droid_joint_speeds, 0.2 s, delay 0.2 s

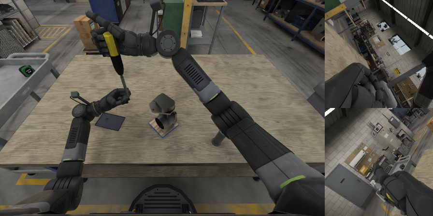R joints 63 2 -43 86 95 -45 55, 435 205 1245, -57 82 0, 82 57 1, 0, tips 66 95 80, 22 47 75, 5 44 75, -11 43 75, -29 45 74. L joints 18 16 3 82 114 -74 13, 467 142 1003, -31 -93 22, -95 31 -4, 0, tips 19 -40 106, 19 -54 107, 6 -45 63, -10 -43 56, -22 -42 51. Torso joints 326. Base. Head 0 50. Camera 79 2 1412, 63 0 -78, 0 -100 0

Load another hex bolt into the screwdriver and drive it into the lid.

[0.00, 0.00, 0.00, 0.00, 0.00, 0.00, 0.00, 1.00, 0.000, 0.000, 0.000, 0.000, 0.000, 0.000, 0.000, 0.000, 0.000, 0.000, 0.000, 0.000, 0.000, 0.000, 0.000, 0.00, 0.00, 0.00, 0.02, 0.00, 0.01, 0.02, 1.00, 0.000, 0.000, 0.000, 0.000, 0.000, 0.000, 0.000, 0.000, 0.000, 0.000, 0.000, 0.000, 0.000, 0.000, 0.000, 0.000, 0.000, 0.000, 0.00, 0.00, 0.00]
